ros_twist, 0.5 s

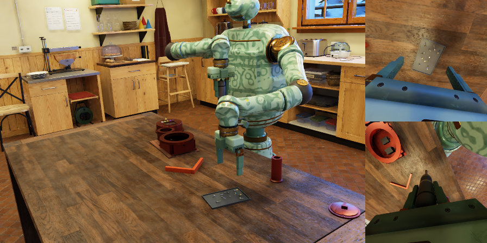R 310 100 300, 0 -1 -100, -95 32 0, 36. L 526 398 119, -2 -1 -100, 11 99 -1, 108. Base. Camera 1233 1223 615, -51 -81 -29, -83 55 -6

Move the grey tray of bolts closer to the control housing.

right_twist: {linear: {x: 0.000, y: 0.000, z: 0.000}, angular: {x: 0.00, y: 0.00, z: 0.00}}
right_gripper: {position: 0.026}
left_twist: {linear: {x: 0.040, y: 0.012, z: -0.085}, angular: {x: -0.01, y: 0.00, z: -0.22}}
left_gripper: {position: 0.108}
cmd_vel: {linear: {x: 0.000, y: 0.000}, angular: {z: 0.000}}
